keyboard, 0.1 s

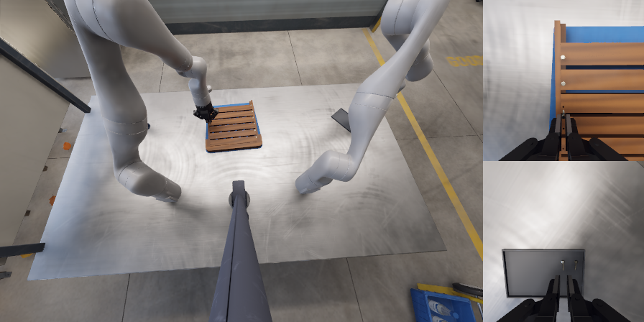R 644 741 545, 0 100 0, 65 0 -76, 10. L -176 722 518, 0 100 0, 99 0 11, 5. Camera 800, 0 93 36, 100 0 0

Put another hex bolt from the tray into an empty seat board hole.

R> d1 f4 w1 q1 L> f3 x5
